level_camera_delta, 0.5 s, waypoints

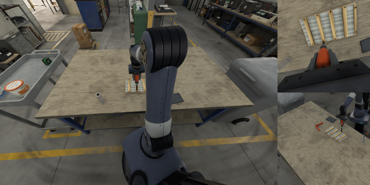R -15 504 518, 0 100 2, 99 0 12, 34. Base. Camera 688, 0 80 60, 100 0 0

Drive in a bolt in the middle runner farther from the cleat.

R501505498497500500490 B500500500
